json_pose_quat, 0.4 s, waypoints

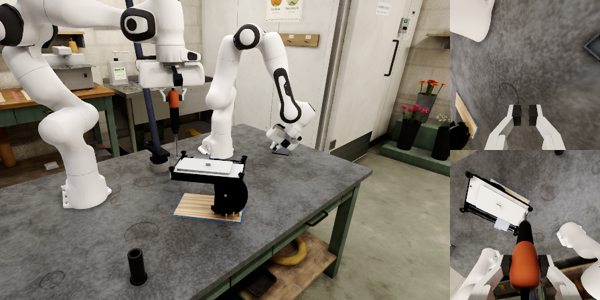R 385 -118 454, 3 -1 -100, -35 -94 0, 34. L 310 525 80, -42 -42 -81, 23 81 -54, 10. Camera 1132 -550 649, -69 60 -41, 65 76 2
{"right": {"position": [0.385, -0.118, 0.454], "rotation": [0.002, 0.984, -0.180, 0.013], "gripper": 0.034}, "left": {"position": [0.310, 0.525, 0.080], "rotation": [0.176, -0.169, -0.936, 0.254], "gripper": 0.010}}

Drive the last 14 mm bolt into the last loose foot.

{"right": {"position": [0.383, -0.136, 0.446], "rotation": [0.004, 0.984, -0.177, 0.013], "gripper": 0.000}, "left": {"position": [0.286, 0.565, 0.068], "rotation": [0.101, -0.340, -0.924, 0.142]}}
